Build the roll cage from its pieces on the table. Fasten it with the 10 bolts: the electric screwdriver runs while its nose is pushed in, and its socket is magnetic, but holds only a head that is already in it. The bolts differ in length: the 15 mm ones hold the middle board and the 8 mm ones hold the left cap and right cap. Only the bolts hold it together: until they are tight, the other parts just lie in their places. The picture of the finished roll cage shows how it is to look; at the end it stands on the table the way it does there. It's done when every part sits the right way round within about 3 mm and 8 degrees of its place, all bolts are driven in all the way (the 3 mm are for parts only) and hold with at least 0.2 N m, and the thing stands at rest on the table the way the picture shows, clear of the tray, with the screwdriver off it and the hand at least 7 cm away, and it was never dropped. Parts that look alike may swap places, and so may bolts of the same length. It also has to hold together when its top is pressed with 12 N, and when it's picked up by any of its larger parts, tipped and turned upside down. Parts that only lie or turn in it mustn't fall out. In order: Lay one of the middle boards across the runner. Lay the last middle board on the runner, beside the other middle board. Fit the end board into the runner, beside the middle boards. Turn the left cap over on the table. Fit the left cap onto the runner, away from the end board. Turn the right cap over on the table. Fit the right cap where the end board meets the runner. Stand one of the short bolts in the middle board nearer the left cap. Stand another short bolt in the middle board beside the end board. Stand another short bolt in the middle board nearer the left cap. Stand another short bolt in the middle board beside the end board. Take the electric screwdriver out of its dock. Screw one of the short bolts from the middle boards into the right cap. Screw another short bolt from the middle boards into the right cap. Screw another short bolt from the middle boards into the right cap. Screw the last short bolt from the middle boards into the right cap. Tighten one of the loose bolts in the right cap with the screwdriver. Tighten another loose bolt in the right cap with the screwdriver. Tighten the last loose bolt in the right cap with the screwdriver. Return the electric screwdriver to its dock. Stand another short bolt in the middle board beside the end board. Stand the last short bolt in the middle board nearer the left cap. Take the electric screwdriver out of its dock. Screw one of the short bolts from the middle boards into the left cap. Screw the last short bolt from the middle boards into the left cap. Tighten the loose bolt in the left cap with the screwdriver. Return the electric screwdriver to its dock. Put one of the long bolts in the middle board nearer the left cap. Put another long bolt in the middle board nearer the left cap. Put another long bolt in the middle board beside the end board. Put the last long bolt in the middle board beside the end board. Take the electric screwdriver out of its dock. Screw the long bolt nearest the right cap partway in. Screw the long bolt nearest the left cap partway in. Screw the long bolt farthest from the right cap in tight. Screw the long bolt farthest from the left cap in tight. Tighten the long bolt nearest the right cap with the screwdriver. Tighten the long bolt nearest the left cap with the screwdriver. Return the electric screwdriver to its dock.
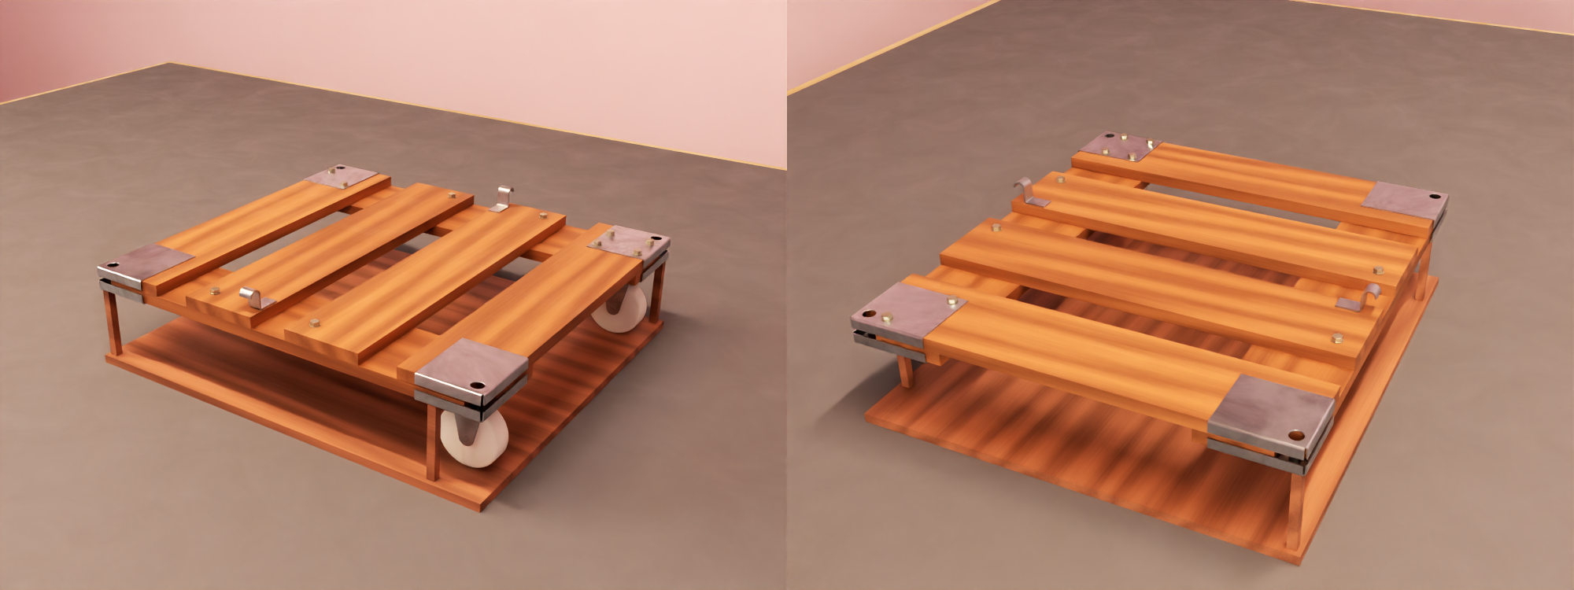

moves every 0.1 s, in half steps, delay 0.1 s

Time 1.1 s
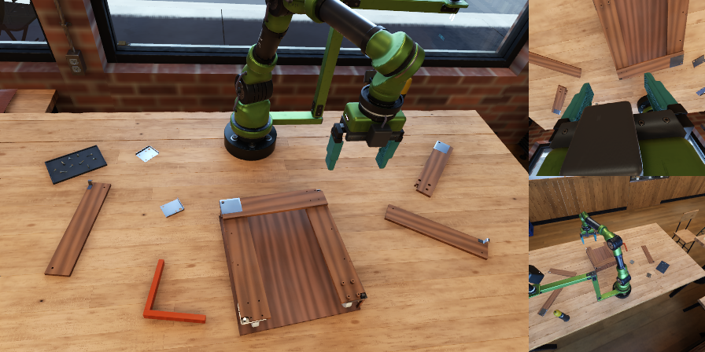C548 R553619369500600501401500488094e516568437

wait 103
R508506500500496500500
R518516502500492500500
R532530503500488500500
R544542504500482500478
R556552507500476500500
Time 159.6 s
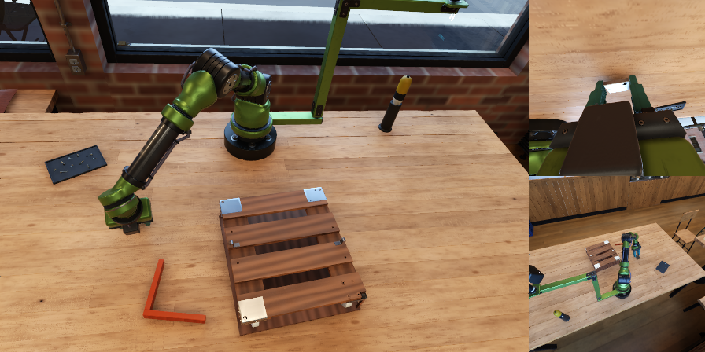C548 R432691376489593535404500471044e482593403

R500512498466500488500
R500510498468500489500
R501508496471500491500
R501506496479500495500
R500504498488500497500
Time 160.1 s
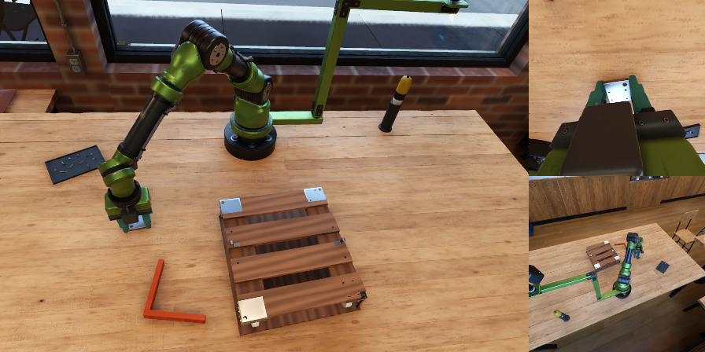C548 R432694375498600505404500471044e475585414

hold
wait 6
R498504500500500500516
hold
hold
hold
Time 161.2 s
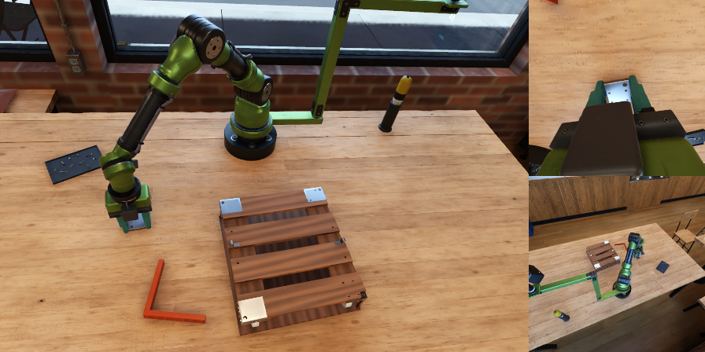C548 R432694375500600500404500471044e474584416

hold
R500500500
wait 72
R500500502
R496498509500498500500
R494498515
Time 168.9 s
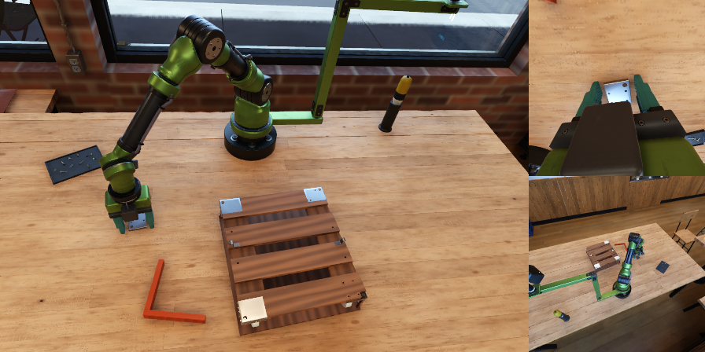C548 R432694375500600500404500471060e474585416

R495500513
R496500509
R496498509
R498500508
R499500504
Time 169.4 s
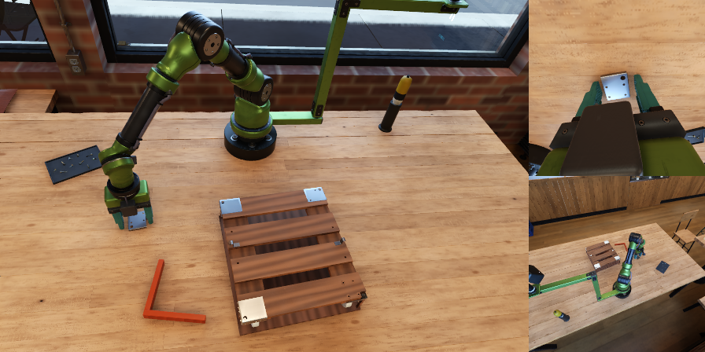C548 R431694378500600500405499470060e473584417

hold
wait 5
R500500500500498500474
hold
hold
hold
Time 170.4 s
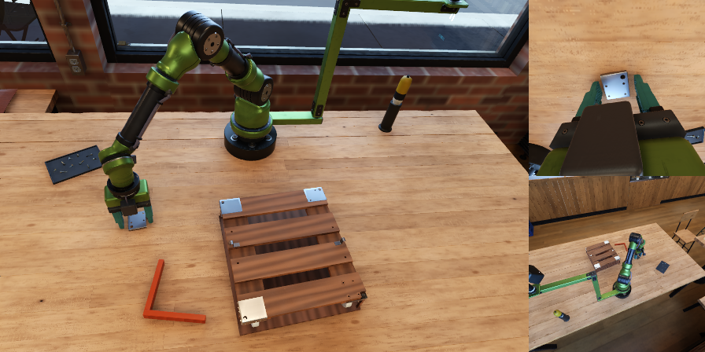C548 R431694378500600500405499469060e473583417

hold
hold
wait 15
R500498500
R502484500
R507468497500498500500
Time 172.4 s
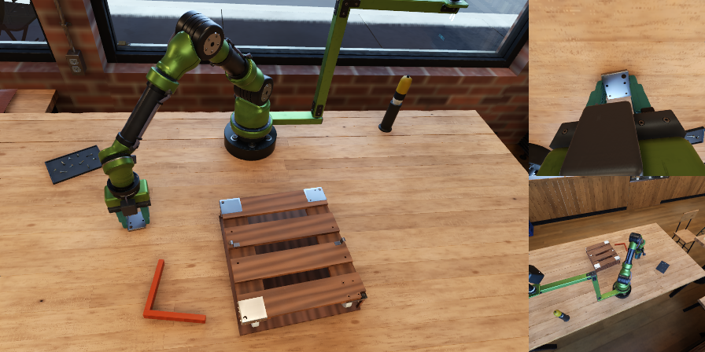C548 R431694378500600500405500469044e473583418

R522450486500492500500
R536436475502486498500
R549428464502480498500
R557430456500476500500
R566444452500474500500
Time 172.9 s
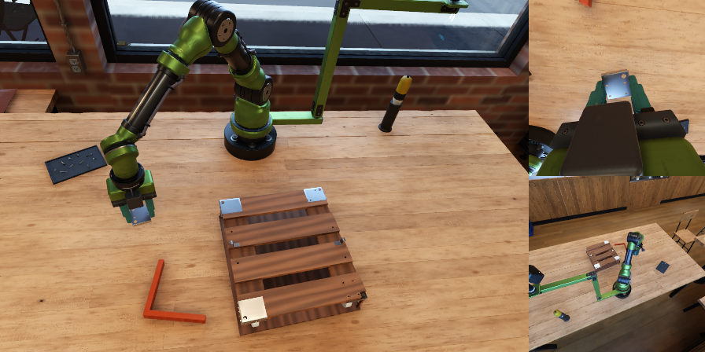C548 R438680374500600500408500460044e480577422

R573462451500472500500
R574476453500472500500
R576486454500472500500e529500488
R578490456500472500500
R582490457500472498500
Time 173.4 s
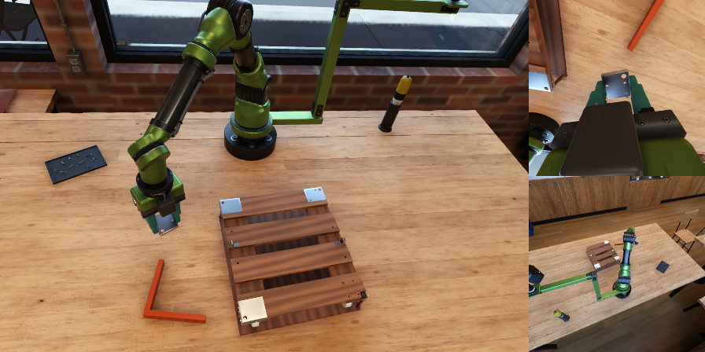C548 R457670361499600500421500438044e489575422

R584490458500472498500
R584490458498472500500
R586490458498472500500
R586488458500472500500
R589488463500472500500
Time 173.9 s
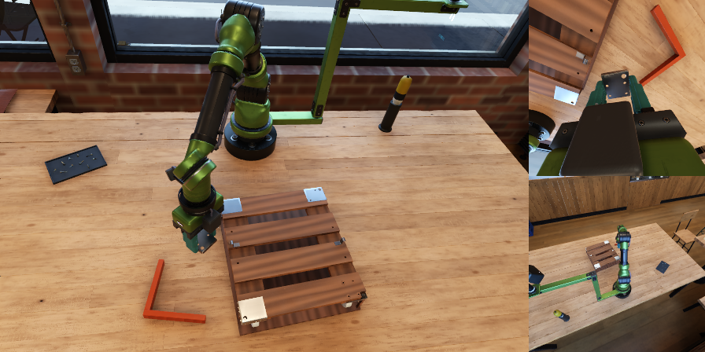C548 R480667349500600500441500420044e495576418

R587490469500472500500
R589490469500472500500
R593490470500472500500
R595490470500472500500
R595490472500472500500
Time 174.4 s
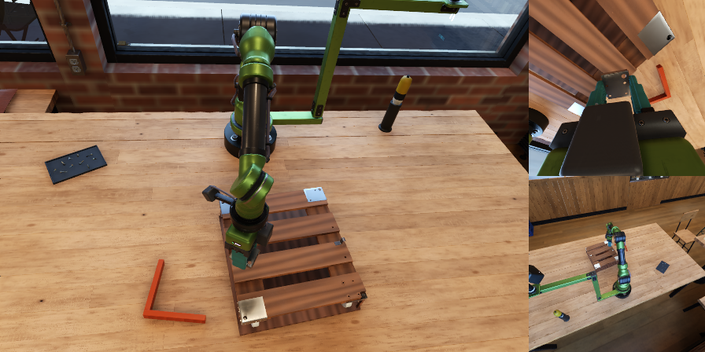C548 R504664340499600500464500407044e502579413

R592488474498472500500
R592488474498472498500
R594490476500472498500
R595492481500472500500
R598500483500472500500
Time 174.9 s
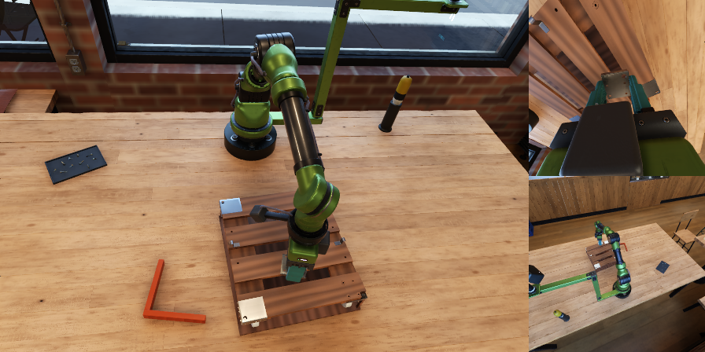C548 R530661333500600500490500401044e511586407

R598508483500472500500
R593524486498472500500
R586536491498474500500
R571540494500480500500
R552538496500486500500
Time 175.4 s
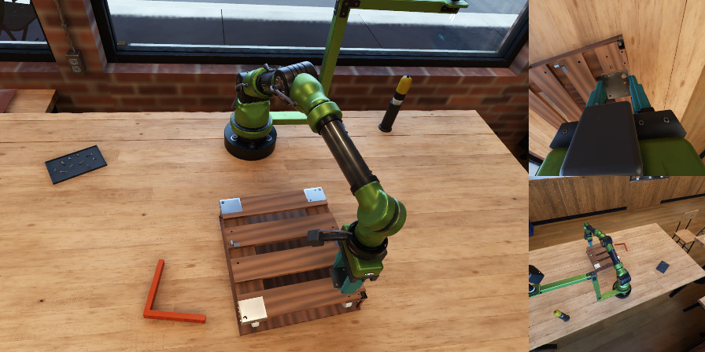C548 R555665330499600500516500401044e524597400

R531530499498492498500
R512518501498496498500
R504508501
hold
hold
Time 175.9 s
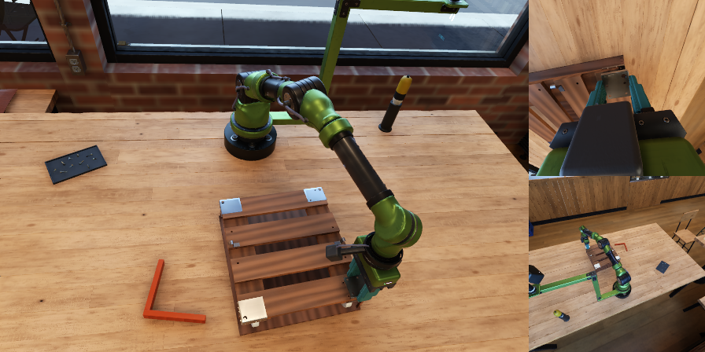C548 R563672329500600500523500403044e528603398

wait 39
R498506498
R498510500
R498512500
R500510502
R500510502
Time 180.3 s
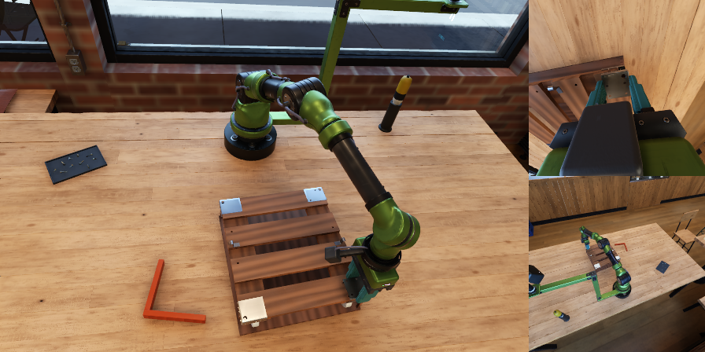C548 R563673329500600499523499403044e527603398

R500508500
R498508500
R498506500
R498504502
hold
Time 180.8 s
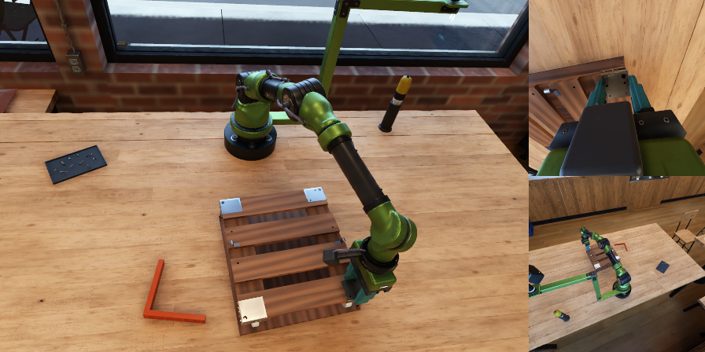C548 R562676329500600500523500403044e527603398

R498502502
R498504502
hold
hold
hold
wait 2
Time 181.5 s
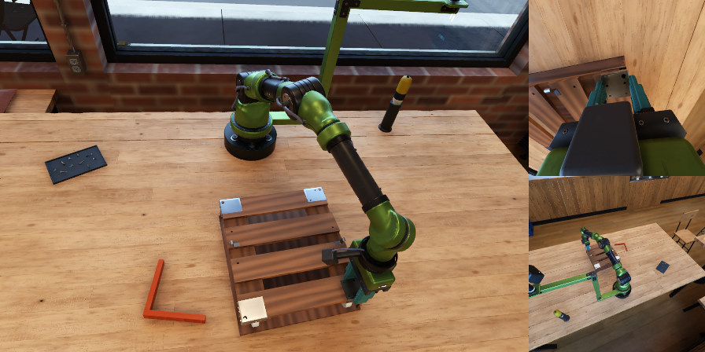C548 R562676330500600500523499403044e527603398

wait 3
R500504502
hold
R499504504
hold
hold
R500502500
hold
hold
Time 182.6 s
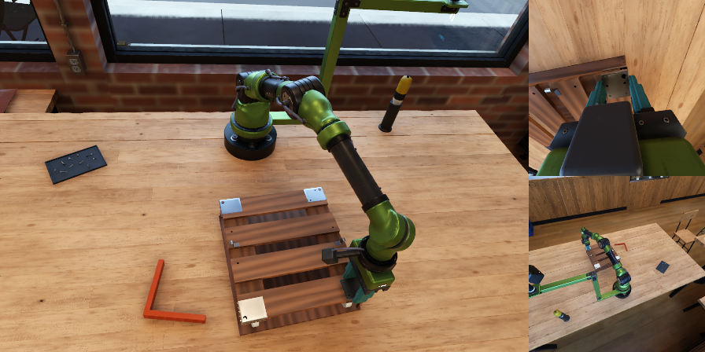C548 R562676330500600500523500403044e527602398

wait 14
R500502500500500500514
R500502500500500500509
hold
hold
hold
hold
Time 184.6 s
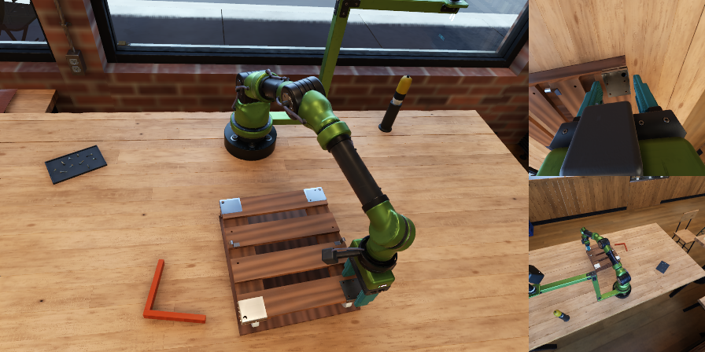C548 R562676330500600500523500403053e527603398

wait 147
R500500500
R498488500
R490474498500504498500
R474454498500510498500
R456444502500516500500
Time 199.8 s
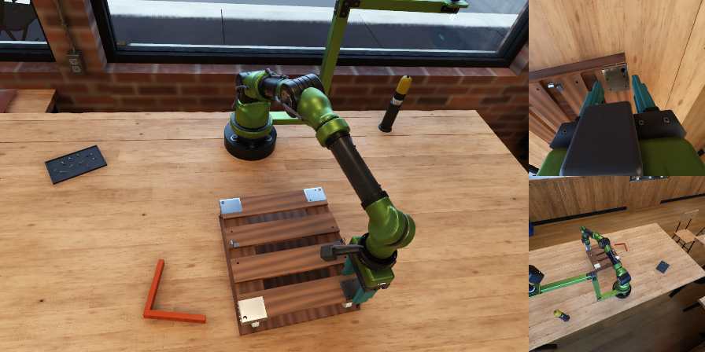C548 R560672330501600500521500402053e526602398

R437444506500524500500
R421452506500530500500
R412466509500532500500
R409482512500534500540
R407498514500536500500
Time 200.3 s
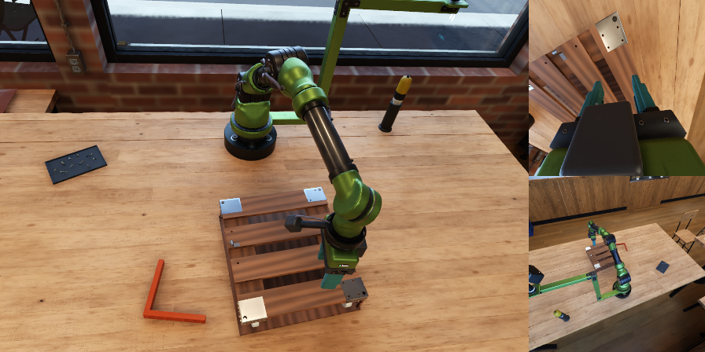C548 R541660332501600499496500400053e517590404

R406506515502534500500
R406510517502534502500
R407510520500534502500
R407510522500534500500
R406510524500534500500
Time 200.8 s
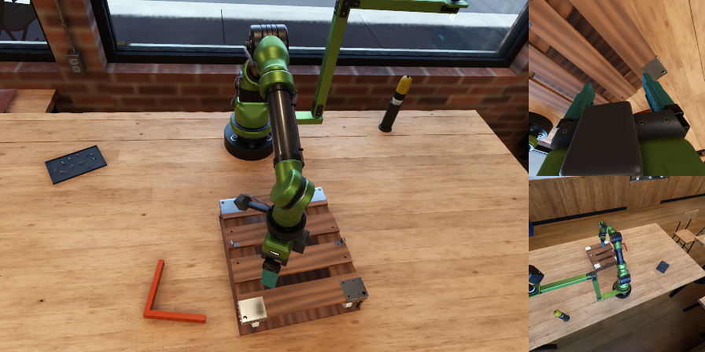C548 R515662336500600499464499407093e507582410

R405510528502536500500
R407508530502534500500
R407508532500534500500
R409510530500534500500
R409512530500534500500
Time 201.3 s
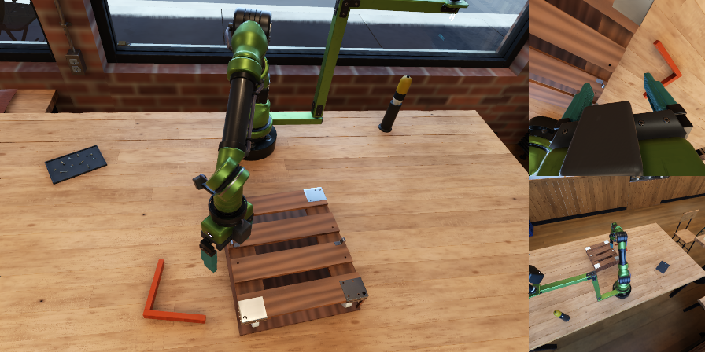C548 R490664344500600499436500424093e499578416

R412510533500534500500
R411508539502534500500
R411508541502534502500
R411508541500534502500
R414508542500536500500
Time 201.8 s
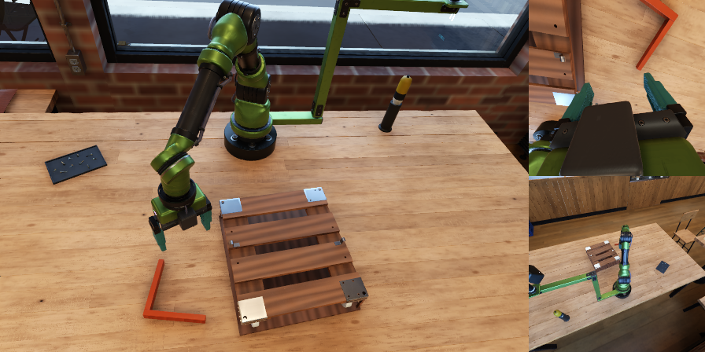C548 R466667354500600500415500448093e492576419

R414508546500534500500
R413508548500534500500
R415508550500534500500
R418510553500534500500
R418510553502534500500
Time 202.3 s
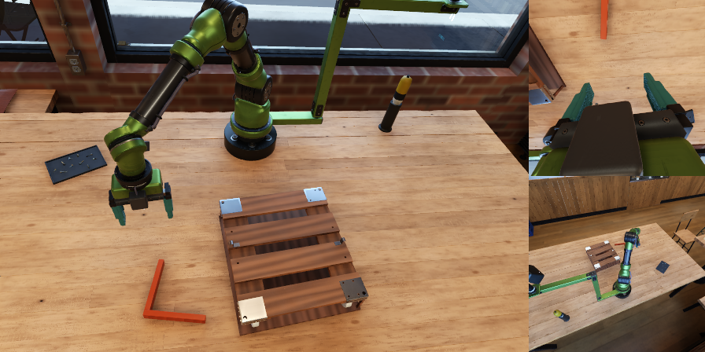C548 R442669367500600500402500478093e485576422

R420510554502536500500
R422508556500534500500e477508501
R423506560500534502500
R425506561500534502500
R427508561500534500500
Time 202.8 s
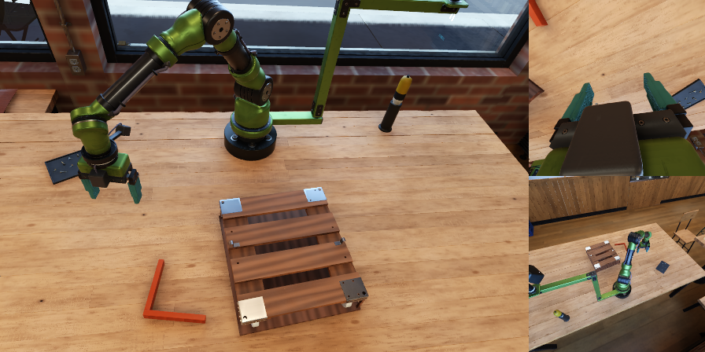C548 R421671382500600500401500511093e478578423

R430510562500534500500
R432510562500534500500
R432508564500534500500
R434508563500536500500
R438510566502536500500
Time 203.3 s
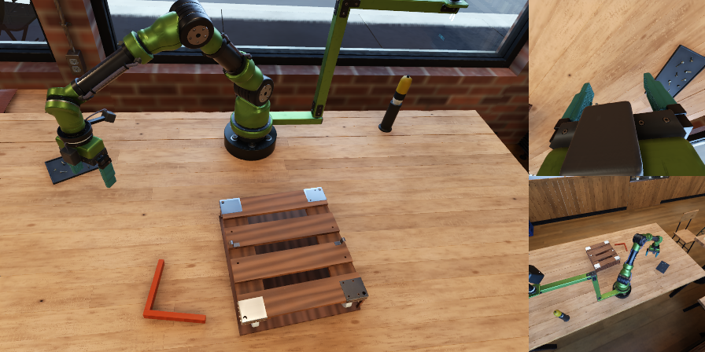C548 R402674399500600500409500542093e468581425

R440510566502534500500
R442510567500534502500e464524504
R442514565500534502500e466530496
R446522564500532500500e465536492
R453528561500530500500e466542488
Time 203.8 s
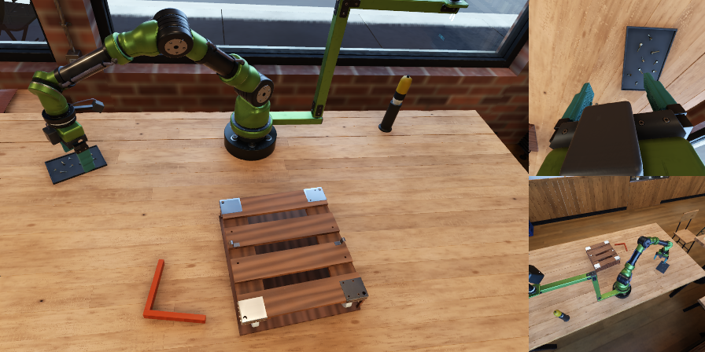C548 R386677417500600500428500569093e458588426

R464532551500526500500e470540487
R473532539500518502500e476536486
R483524523500510502500
R492514508e494516490
R498506502502502500500
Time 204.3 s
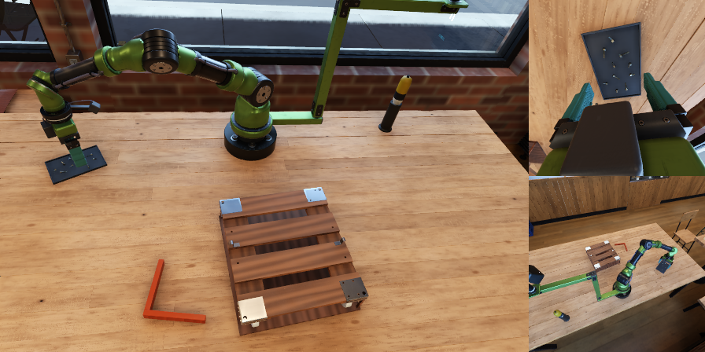C548 R378684427500600500441500581093e450597423

hold
R500500500500500500500
hold
hold
hold
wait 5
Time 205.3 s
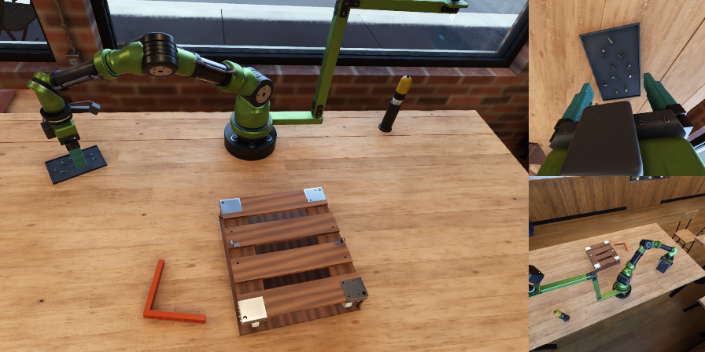C548 R378685427500600500442500581093e450599422

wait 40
R502500498500494500500
R502500498502488498500
R504502501505476497500
R504502501505466497460
R506500499505458497460e504502493
R507500497507452497460
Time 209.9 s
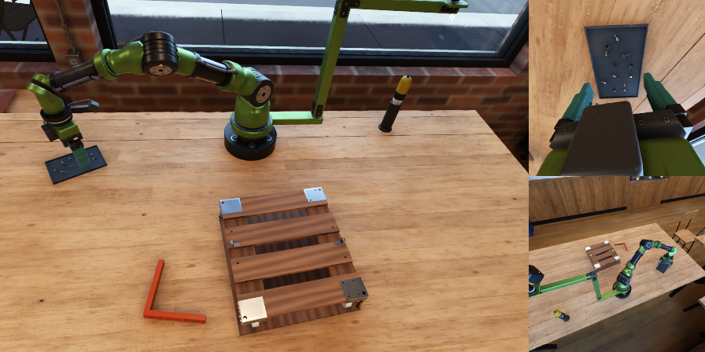C548 R379685427501600503429499570093e450598423

R506502499509450498500
R506502501508450500500e509494496
R506502501508448500460
R506502499508448500463
R504502499508448502500
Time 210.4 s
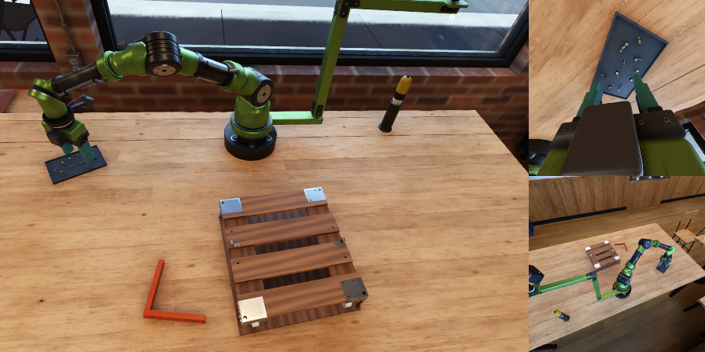C548 R381686427500599510405496530052e452597421

R506502499508450502500
R504502499508450502500
R504500499507448504500
R504500499507448506500
R505502497507450506500
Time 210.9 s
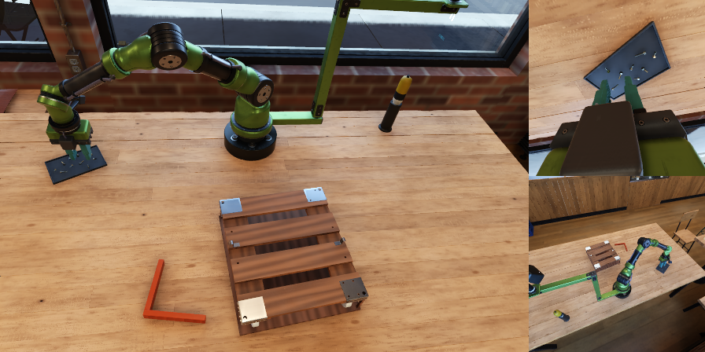C548 R382686427491598515402494481028e456593422

R505504495507452506500
R505506497507456506500
R503512497503462505500e507492504
R503516497503470503500
R500512498502484502500
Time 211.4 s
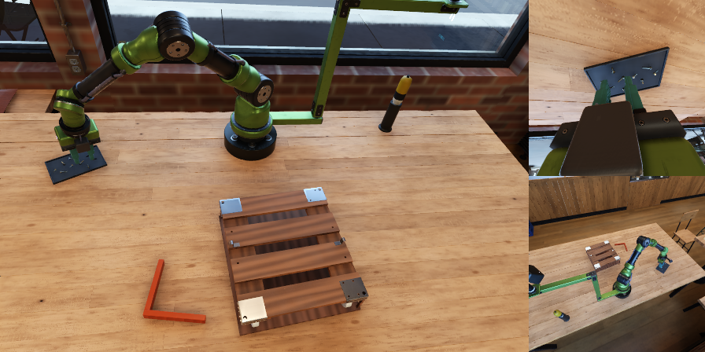C548 R383688427479597514419491442028e459588424

R500508498500494500500
R500504500500498500500
hold
hold
hold
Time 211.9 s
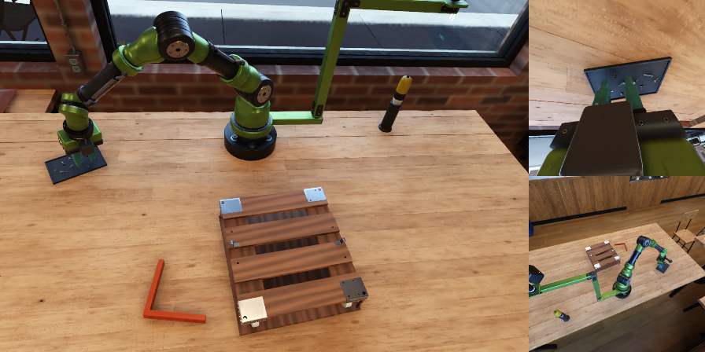C548 R383690426477596513425491435028e459588424

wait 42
R500500500500500500486
hold
hold
R500502500
R500506500500502500500
R500508500
R500508500500502500500
R500508502
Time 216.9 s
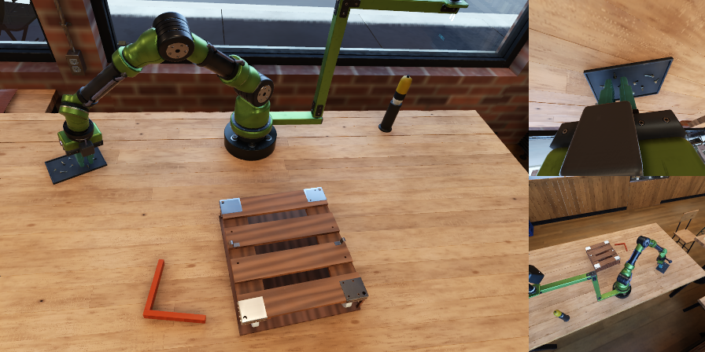C548 R383691426477596513424491436014e458589424

R500508502500502500500
hold
R500502500
R500500500500500500486
hold
hold
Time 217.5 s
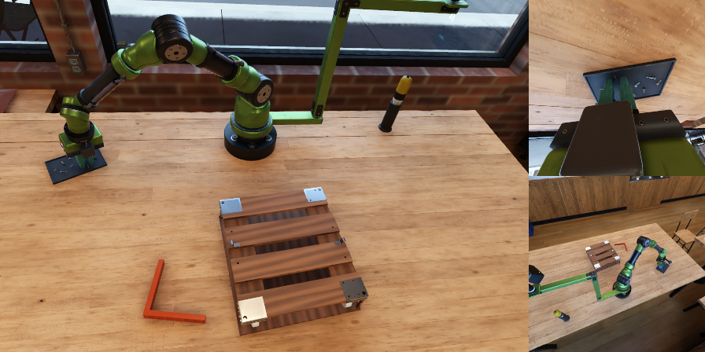C548 R383692426478597514423491437014e458590423

hold
hold
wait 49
R503490497
R508476492502498502500
R519456480505494505500
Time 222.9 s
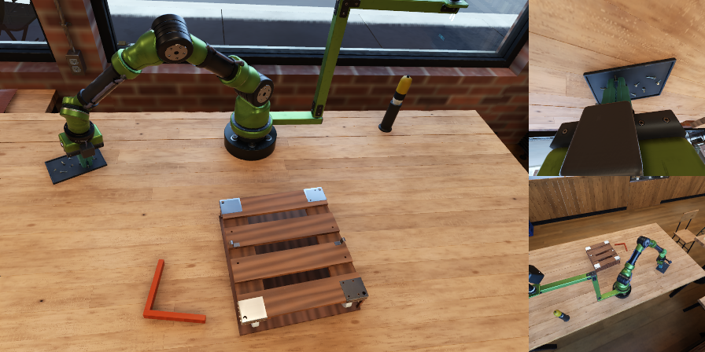C548 R383692426478597514423491437006e458589423

R532442466507490506500
R546438453511488507500
R557444447512486509500
R564460445514482511500
R568476444514482511500
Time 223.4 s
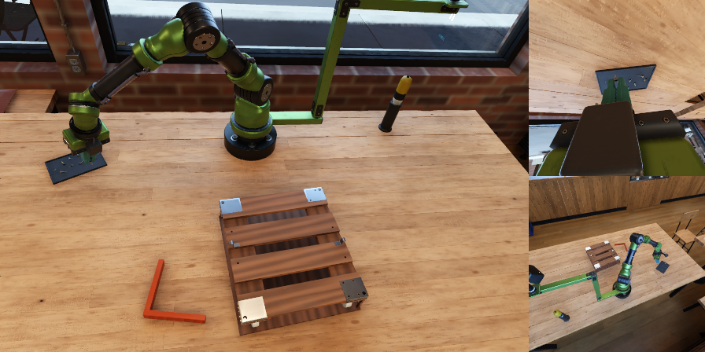C548 R393677416470594518430491429006e474581421

R570486444514482511500
R570490446511482513500
R572492447511482515500
R576494448511482515500e582504482
R578494448511482513500
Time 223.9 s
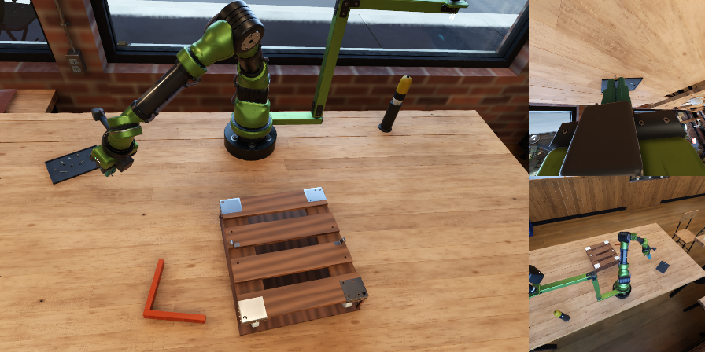C548 R412673402455586522445492417006e495577416

R580492448511482515500
R583490451509482514500
R584490456509482514500
R583490460509482516500
R583492461509482516500e582518510
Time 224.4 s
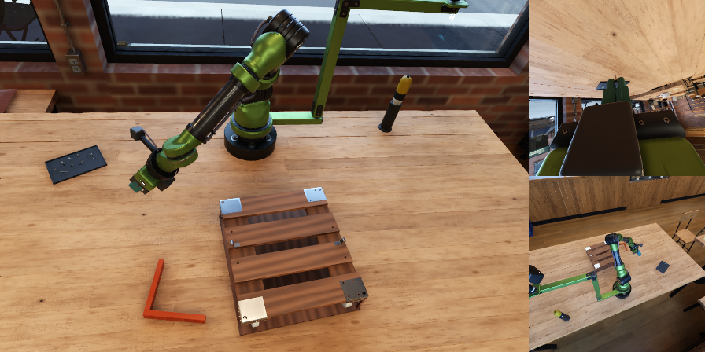C548 R434670388440577521461494408006e517579416

R585492462507482516500
R587492462507482516500
R586494466507482516500
R585496468506482518500
R587494471504482517500
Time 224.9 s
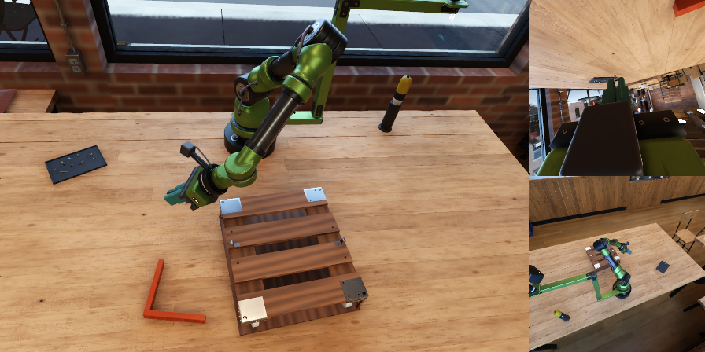C548 R457668379425565514478495403006e538584421

R586490473504482517500
R587488477504482517500
R589490479502482517500e542518532
R591492480502482517500e525508526
R591492480502482517500e511500515
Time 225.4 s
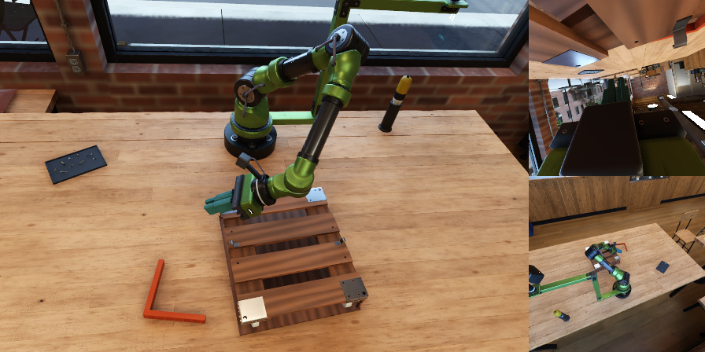C548 R481665372414551502496496400006e552590430

R592492482500482518500e504498509
R592492482500482518500e503502503
R589492486500482518500e506506499
R586494491500482518500e507508497
R587494495498482518500e509510496
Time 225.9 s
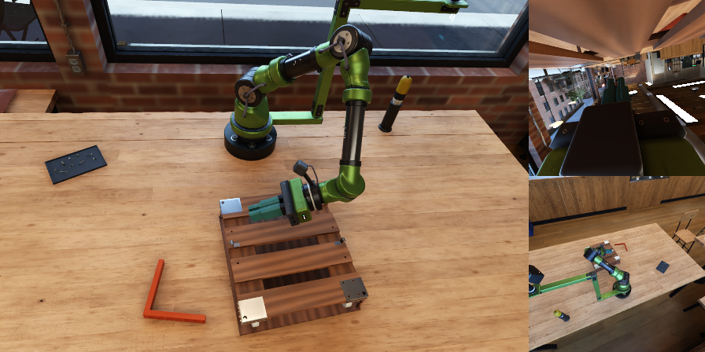C548 R506663367408536487513498401006e554590432

R589492496496482518500e510514494
R589492496496482518500e512518494
R589494498496482518500e516522493
R585494503496482518500e519526498
R585494507496482518500e522528503
